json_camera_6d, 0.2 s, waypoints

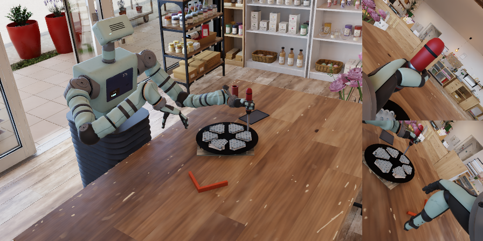R -28 24 1606, 7 88 48, 100 -5 -6, 81, tips 13 -11 103, 18 87 105, 3 89 105. L 331 -55 1753, 14 46 -87, -99 5 -13, 0, tips 30 -53 86, 17 -31 58, 4 -30 57. Base. Camera 1007, -7 -87 -48
{"right": {"position": [-0.028, 0.024, 1.606], "rotation": [0.030, -0.479, 0.877, 0.997, -0.051, -0.062], "gripper": 0.081, "thumb": [0.013, -0.011, 0.103], "index": [0.018, 0.087, 0.105], "middle": [0.003, 0.089, 0.105]}, "left": {"position": [0.331, -0.055, 1.753], "rotation": [0.019, -0.884, -0.467, -0.990, 0.050, -0.135], "gripper": 0.000, "thumb": [0.030, -0.053, 0.086], "index": [0.017, -0.031, 0.058], "middle": [0.004, -0.030, 0.057]}, "base": [0.000, 0.000, 0.000]}

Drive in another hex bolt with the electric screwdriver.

{"right": {"position": [-0.028, 0.024, 1.606], "rotation": [0.030, -0.479, 0.877, 0.997, -0.050, -0.062], "gripper": 0.081, "thumb": [0.013, -0.011, 0.103], "index": [0.018, 0.089, 0.104], "middle": [0.003, 0.089, 0.105]}, "left": {"position": [0.332, -0.051, 1.755], "rotation": [0.013, -0.887, -0.462, -0.990, 0.054, -0.132], "gripper": 0.000, "thumb": [0.029, -0.055, 0.085], "index": [0.018, -0.039, 0.048], "middle": [0.005, -0.038, 0.048]}, "base": [0.000, 0.000, 0.000]}
